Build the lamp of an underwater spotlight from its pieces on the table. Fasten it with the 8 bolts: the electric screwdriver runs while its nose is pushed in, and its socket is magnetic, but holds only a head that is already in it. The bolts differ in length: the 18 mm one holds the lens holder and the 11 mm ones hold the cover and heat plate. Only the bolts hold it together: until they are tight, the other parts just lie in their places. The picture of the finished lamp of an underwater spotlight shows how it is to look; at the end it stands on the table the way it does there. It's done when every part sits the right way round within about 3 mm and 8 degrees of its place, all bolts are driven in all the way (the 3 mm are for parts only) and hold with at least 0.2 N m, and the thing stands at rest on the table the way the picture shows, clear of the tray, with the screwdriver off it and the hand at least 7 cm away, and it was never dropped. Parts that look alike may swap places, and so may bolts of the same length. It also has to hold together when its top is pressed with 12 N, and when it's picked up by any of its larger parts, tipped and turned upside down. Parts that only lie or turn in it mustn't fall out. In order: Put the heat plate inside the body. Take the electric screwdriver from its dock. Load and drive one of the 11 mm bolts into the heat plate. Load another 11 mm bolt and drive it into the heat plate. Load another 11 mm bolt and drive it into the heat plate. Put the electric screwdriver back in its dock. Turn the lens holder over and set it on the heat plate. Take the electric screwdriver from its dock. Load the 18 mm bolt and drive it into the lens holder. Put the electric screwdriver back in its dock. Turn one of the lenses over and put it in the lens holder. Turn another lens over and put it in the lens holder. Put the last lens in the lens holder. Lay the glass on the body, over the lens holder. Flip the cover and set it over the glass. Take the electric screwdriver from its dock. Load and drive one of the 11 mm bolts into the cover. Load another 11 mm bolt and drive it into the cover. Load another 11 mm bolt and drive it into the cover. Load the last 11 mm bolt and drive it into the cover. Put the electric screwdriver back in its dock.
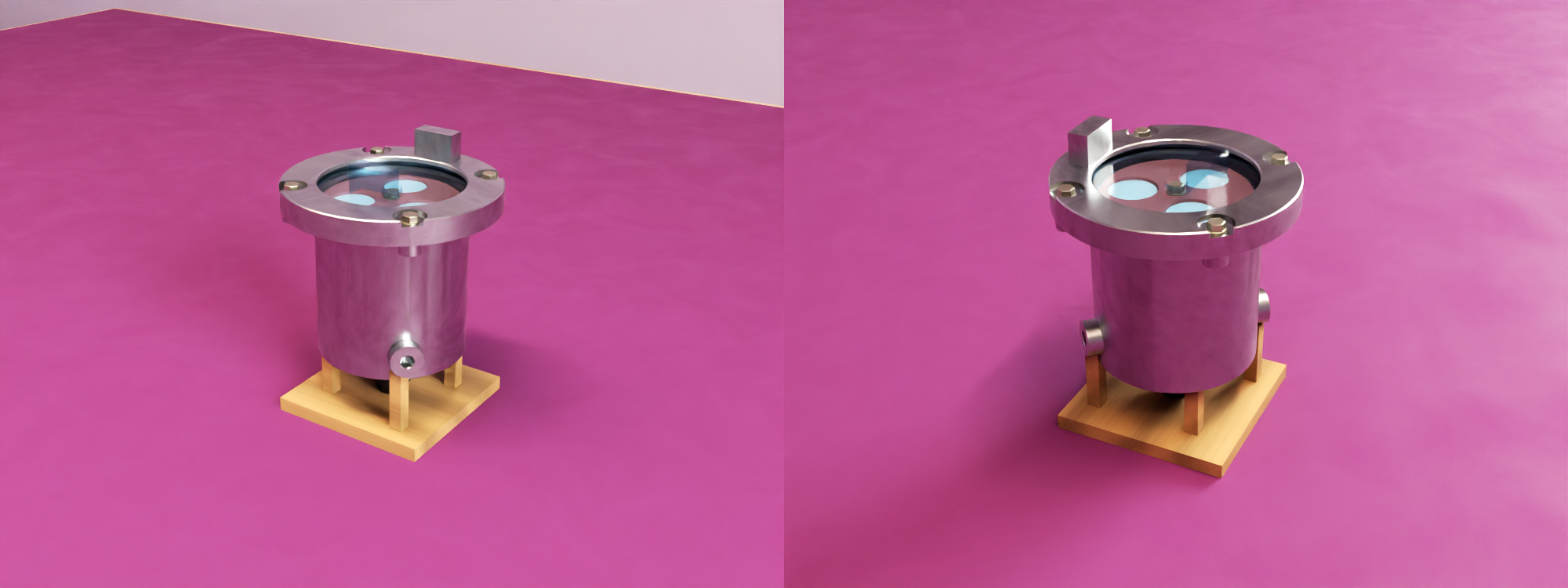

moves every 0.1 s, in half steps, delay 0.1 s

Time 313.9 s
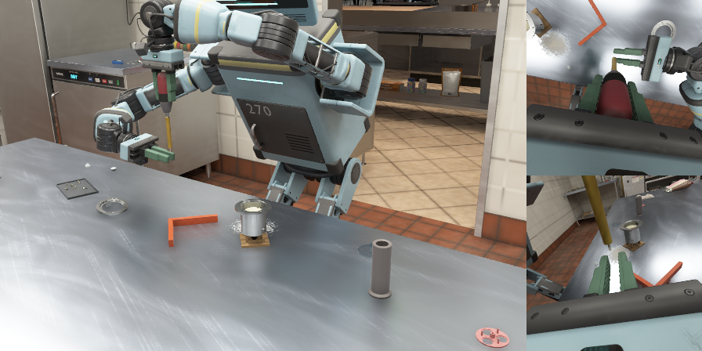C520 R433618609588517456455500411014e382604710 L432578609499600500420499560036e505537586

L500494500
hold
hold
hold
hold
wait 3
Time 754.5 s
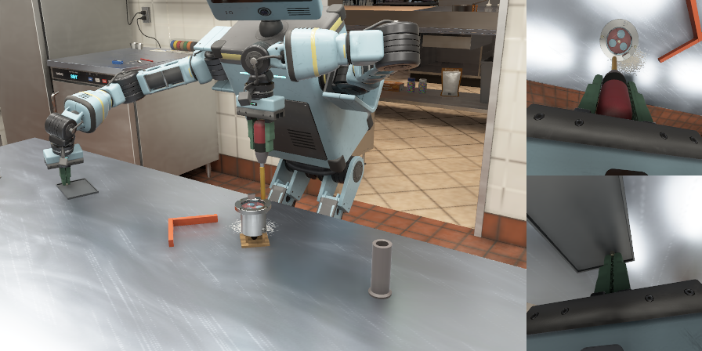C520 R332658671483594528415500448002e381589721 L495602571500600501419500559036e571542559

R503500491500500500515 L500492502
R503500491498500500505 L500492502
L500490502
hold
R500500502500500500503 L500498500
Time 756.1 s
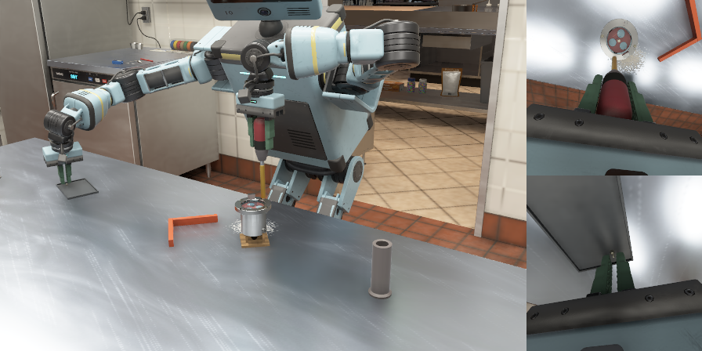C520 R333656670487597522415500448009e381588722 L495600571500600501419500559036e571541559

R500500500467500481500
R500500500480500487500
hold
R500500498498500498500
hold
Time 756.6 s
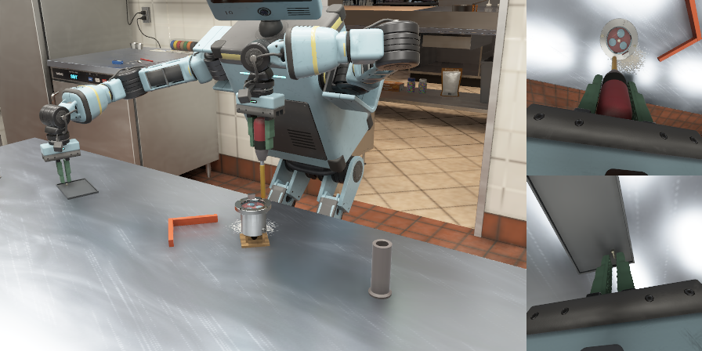C520 R333656670500600500415500448009e381588729 L495600571500600501419500559036e571541559

hold
hold
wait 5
R500500502
R498504502500496500500
R499508504500492500500
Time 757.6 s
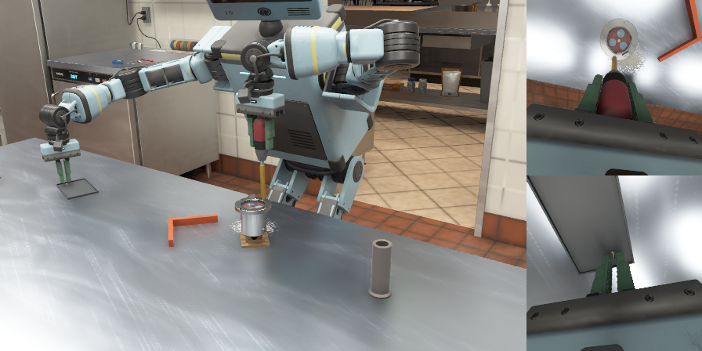C520 R333656670501600500415500447009e381588729 L495600571500600501419500559036e571541559

R499510504500492500500
R497510505
R498510502500498500500
R498508500
hold
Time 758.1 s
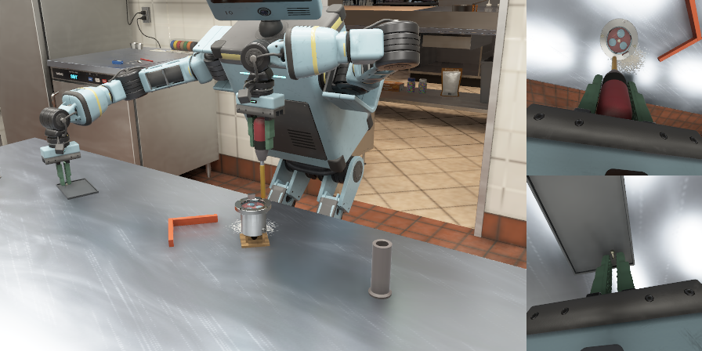C520 R332658671501600500418501443009e381588729 L495600571500600501419500559036e571541559

hold
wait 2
R500502500500500502503
R500502500500500502503
R500502500500500500503
R500502500500500498496
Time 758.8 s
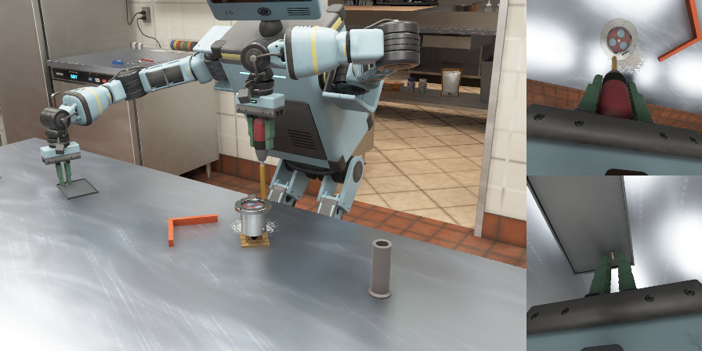C520 R332658671500600500418500443012e382588729 L495600571500600501419500559036e571541559

hold
hold
R500502500500500500495
hold
hold
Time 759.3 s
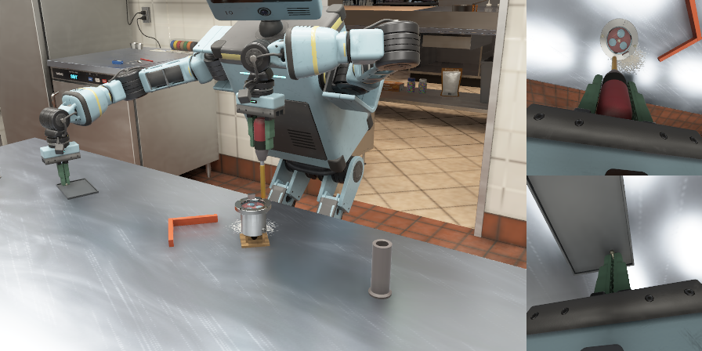C520 R332658671501600500418500443002e381588729 L495600571500600501419500559036e571541559

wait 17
R500500500
R500494500 L498492500
R502484500 L496486503
R508468499498500500500 L493478505
R519458491495500497500 L489470508
R537458478490498489500 L487460510
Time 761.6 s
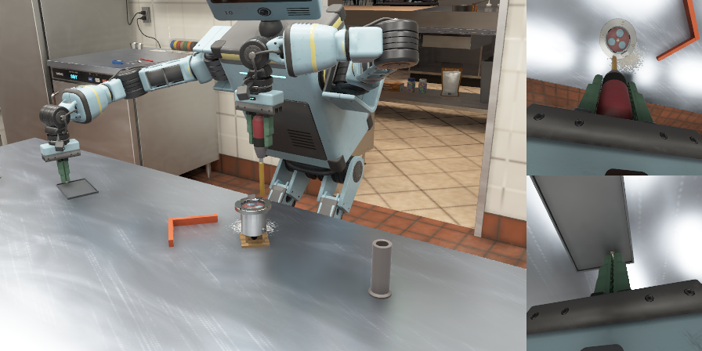C520 R333655671500600499418500443002e381587730 L494598571501600501419500559036e570540559

R557462465485496484500 L486454512
R572468456481498483500 L484446513e484470513
R581472451478498479500 L482442513
R589472447476496477500 L480442515
R591470449476496477500e503490518 L478448516
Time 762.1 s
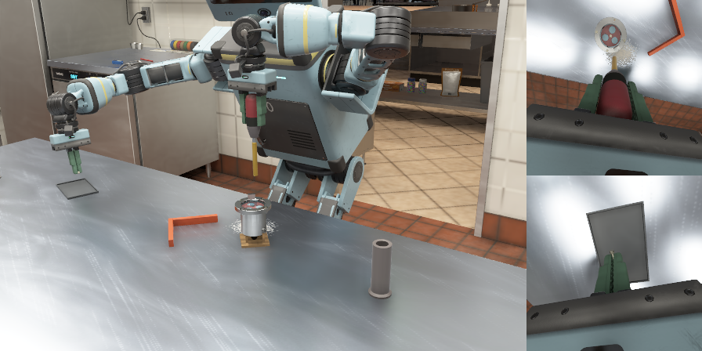C520 R349645661514598485419503441002e382585735 L490585574501600501419500559036e566534562

R591470449476496477500 L474456516
R591468449474496478500 L467462521
R589468449474498478500 L461468524e462474514
R591468449474498478500 L458474527
R591468449475496480500 L454478532
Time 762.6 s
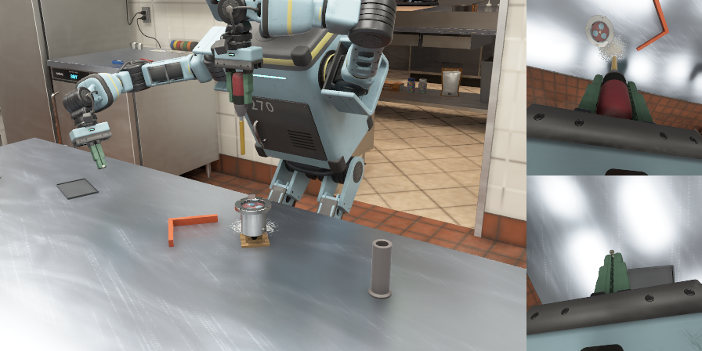C520 R374636647534587465422505438002e383584739 L482574580501600501419500559036e557527565

R589470449477496479500 L453484534
R591470447477498479500 L451484534e452482520
R591470447475498480500 L453486534
R589468447473498480500 L455484533500500502500
R589466447475498480500 L455484533
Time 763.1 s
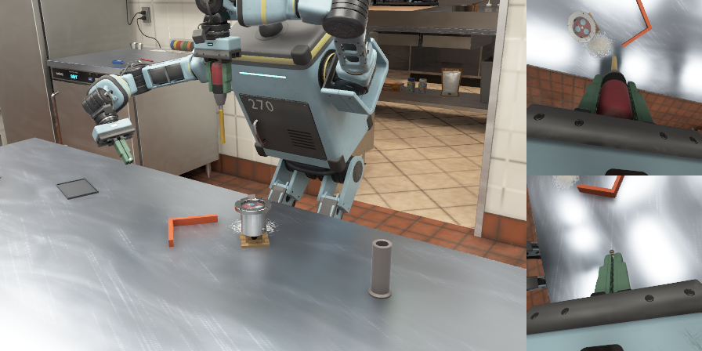C520 R399628633550569448425505434002e383587738 L469569589501600501419500559036e543522570

R589466447475498480500 L451482534
R587466450475498480500 L451482534e450488532
R585468450475498480500e501532469 L454486532
R588468452475498480500 L462492528
R588466452475498480500 L469496521
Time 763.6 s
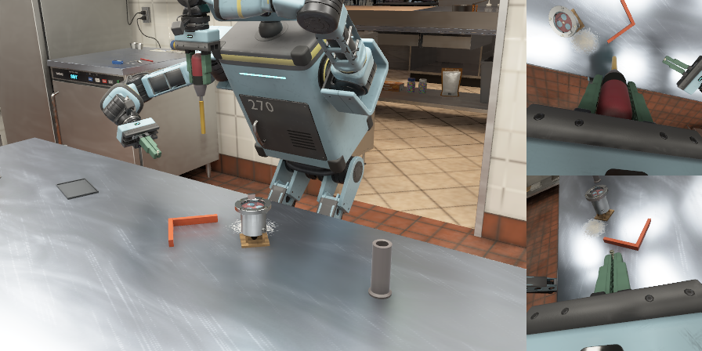C520 R423619619562544435427503432002e384595731 L456565598500600501419500559036e530520578

R586468454475500482500 L478504516
R576468458477500485500 L485510510
R567472461484500488500 L493514505
R551480464491500491500 L496514501
R536490470495500495500 L500512500
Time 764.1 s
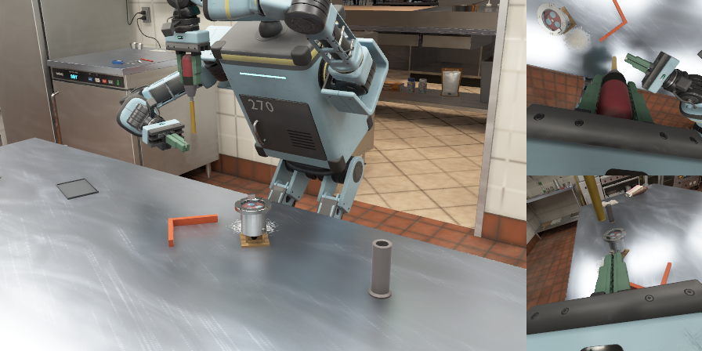C520 R445610606568520429428500431002e386606719 L451567602500600501419499559036e524521580

R519496481498500498500 L500508500
R509498491
R503498495
L500498500
hold
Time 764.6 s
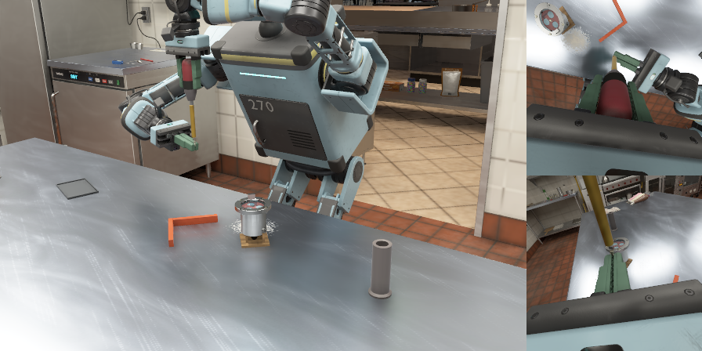C520 R451609601568517429428500431002e387608713 L450569602500600501419499559036e524522580

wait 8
L500500500
L502504500
L502508500
L502510500
L502510500e502498500
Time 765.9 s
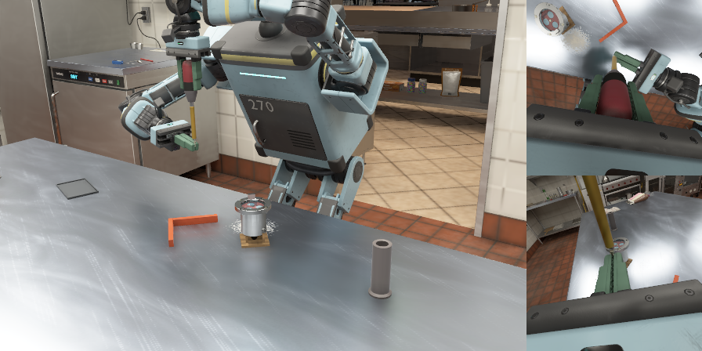C520 R451609601568517429428500431002e387608713 L451570602500600501420499559036e524522579

L500508500
L498506500
L500508500
R500498500 L500508500
L500510500
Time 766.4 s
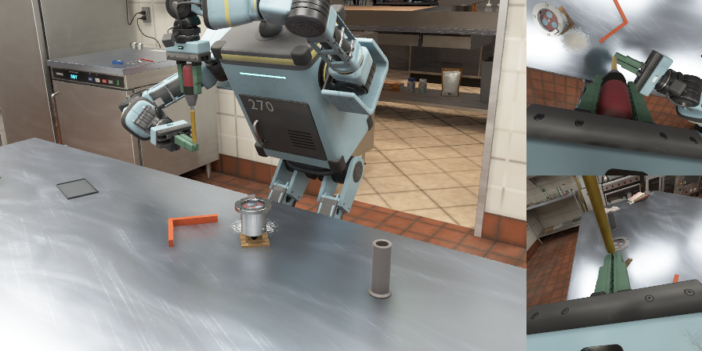C520 R451609601568517429428500431002e387608713 L451572602500600501419500559036e524522579

L500510500
L500510500
hold
L500508500
L500506500
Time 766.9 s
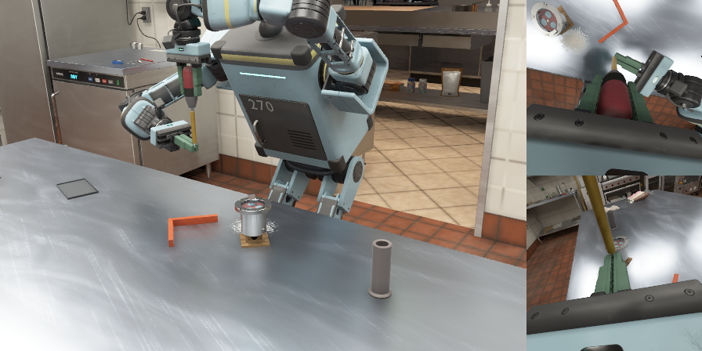C520 R450609601568518429428500431002e387607713 L451573602500600501419499559036e524523578

L500502500
L500498502
L500496502
L500496502
L500496500
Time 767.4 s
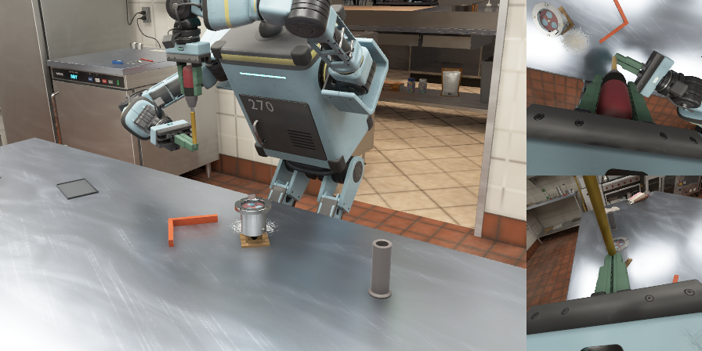C520 R450609601568517429428500431002e387607713 L451573602500600501419500559036e524523579

hold
L500498500
hold
R500502500500500500514
R500502500500500500513
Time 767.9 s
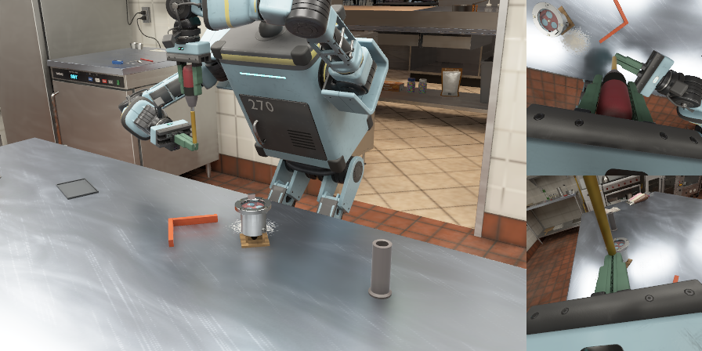C520 R451609601568517429428500431002e387608713 L451573601500600501420500559036e524523579

hold
hold
hold
L500492500
L500486500
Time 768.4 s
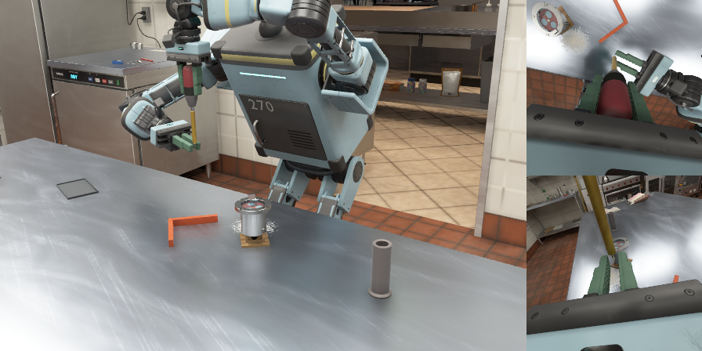C520 R451609601568517429428500431015e387608713 L451573602500600501419499559036e524523578

L500478502
L500474502
L498476502
L498484500
L500492500
